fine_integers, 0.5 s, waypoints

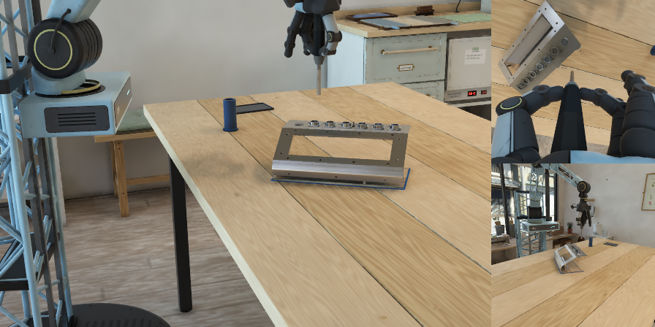R 665 157 275, -2 0 -100, -44 90 1, 22, tips 0 -26 158, 30 95 177, 0 19 160, -30 95 176. Camera 408 -1680 579, 3 95 -31, 100 -4 -3
66453,15685,27533,7021,-30461,-73,2156,0,-2634,15773,3034,9453,17652,0,1853,16015,-3034,9513,17634

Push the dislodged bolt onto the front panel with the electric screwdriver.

72217,8182,25092,6922,-30509,98,699,0,-1340,15083,3034,9506,17614,0,-51,15006,-3034,9554,17632
